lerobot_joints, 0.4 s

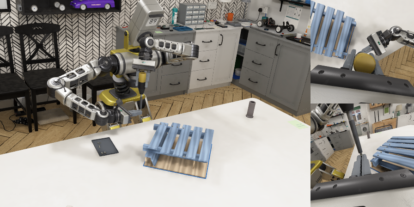R joints 41 78 -62 110 -10 56 -107, 360 -175 154, 4 100 -7, 100 -4 0, 2. L joints 112 -6 -75 86 -89 87 -129, 365 -172 309, 31 -30 -90, -71 -70 -1, 36. Torso joints 316. Base. Camera 1645 -1066 944, -72 55 -42, 58 81 7
{"right_j1.pos": 40.7, "right_j2.pos": 78.3, "right_j3.pos": -62.4, "right_j4.pos": 110.0, "right_j5.pos": -10.1, "right_j6.pos": 56.1, "right_j7.pos": -106.9, "right_grip.pos": 2, "left_j1.pos": 112.2, "left_j2.pos": -6.3, "left_j3.pos": -75.1, "left_j4.pos": 86.2, "left_j5.pos": -88.8, "left_j6.pos": 87.0, "left_j7.pos": -129.2, "left_grip.pos": 33, "t1.pos": 315.5, "forward.pos": 0.0, "left.pos": 0.0, "turn_left.pos": 0.0}

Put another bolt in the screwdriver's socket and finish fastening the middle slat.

{"right_j1.pos": 40.7, "right_j2.pos": 78.4, "right_j3.pos": -62.4, "right_j4.pos": 110.1, "right_j5.pos": -10.1, "right_j6.pos": 56.1, "right_j7.pos": -106.9, "right_grip.pos": 0, "left_j1.pos": 111.8, "left_j2.pos": -6.1, "left_j3.pos": -75.4, "left_j4.pos": 87.0, "left_j5.pos": -89.2, "left_j6.pos": 86.7, "left_j7.pos": -128.7, "left_grip.pos": 24, "t1.pos": 315.7, "forward.pos": 0.0, "left.pos": 0.1, "turn_left.pos": 0.0}
